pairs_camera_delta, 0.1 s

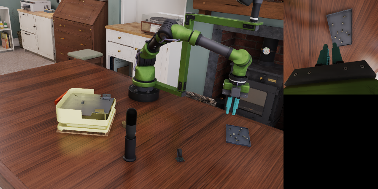R 365 66 1115, -7 92 38, 95 18 -25, 14. Camera 1362, 5 -92 -40

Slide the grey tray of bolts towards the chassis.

position x=+3 y=+12 z=+8 rotation rx=+0.4 ry=-0.8 rz=-1.2
